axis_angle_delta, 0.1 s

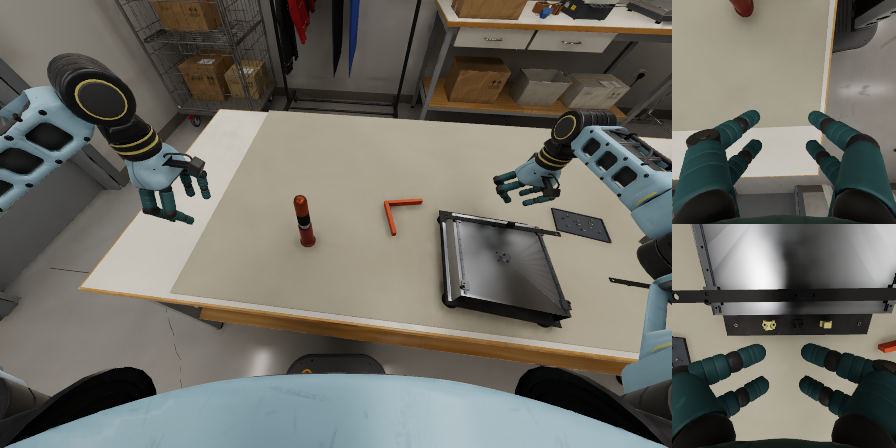R 540 -495 125, 0 0 -100, 21 98 0, 30, tips 19 -23 109, 19 23 109, -19 23 109, -19 -23 109. L 422 303 251, 0 1 -100, -98 18 0, 50, tips 19 33 131, 19 -33 131, -19 -33 131, -19 33 131. Base. Head 0 55. Camera 126 -1 607, 57 0 -82, 0 -100 0

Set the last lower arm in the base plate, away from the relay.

right position: 0.0 0.1 0.4; gripper: 3.0; thumb: 0.0 0.0 0.0; index: 0.0 0.0 0.0; middle: 0.0 0.0 0.0; ring: 0.0 -0.1 0.0
left gripper: 5.0; thumb: 0.0 0.0 0.0; index: 0.0 0.0 0.0; middle: 0.0 0.0 0.0; ring: 0.0 0.0 0.0
base: 0.0 0.0 0.0
